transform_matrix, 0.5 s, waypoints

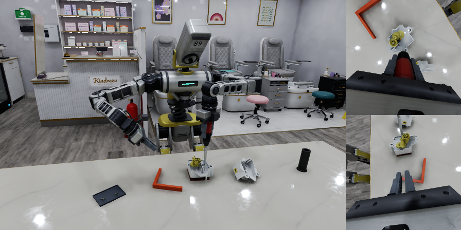R 439 -242 167, 1 70 -72, 100 0 1, 10. L 460 -1 222, 0 -1 -100, -50 87 -1, 33. Base. Camera 1327 -342 645, -92 19 -34, 20 98 1
right matrix: -0.001 1.000 0.008 0.439 0.718 -0.005 0.696 -0.242 0.696 0.006 -0.718 0.167; gripper: 0.010
left matrix: -0.867 -0.498 0.001 0.460 -0.498 0.867 -0.008 -0.001 0.003 -0.007 -1.000 0.222; gripper: 0.033
base: 0.000 0.000 0.000

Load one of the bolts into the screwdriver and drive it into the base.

left matrix: -0.867 -0.499 -0.001 0.457 -0.499 0.867 -0.008 -0.002 0.005 -0.006 -1.000 0.221; gripper: 0.024
